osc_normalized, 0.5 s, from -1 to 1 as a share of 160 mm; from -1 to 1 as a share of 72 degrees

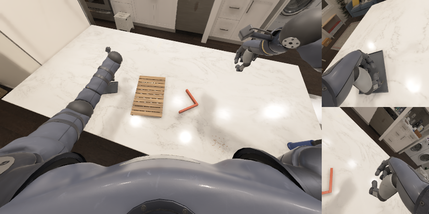R 471 -329 274, 0 0 -100, 98 -21 0, 6, tips 18 32 106, 18 62 108, 6 44 74, -10 41 66, -21 39 60. L 610 340 29, 17 7 -98, 39 -92 1, 5, tips 18 -33 106, 18 -62 108, 6 -43 74, -10 -40 66, -21 -39 60. Base. Camera 114 -2 597, 47 -1 -89, -2 -100 0

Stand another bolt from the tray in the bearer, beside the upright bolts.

[0.000, 0.000, 0.000, 0.000, 0.000, 0.000, 0.86, 0.000, 0.000, 0.000, 0.000, 0.000, 0.000, 0.000, 0.000, 0.000, 0.000, 0.000, 0.000, 0.000, 0.000, 0.000, -0.082, -0.033, -0.049, -0.002, 0.000, 0.170, 0.90, 0.000, 0.000, 0.000, 0.000, 0.000, 0.000, 0.000, 0.000, 0.000, 0.000, 0.000, 0.000, 0.000, 0.000, 0.000, 0.000, 0.000, 0.000]
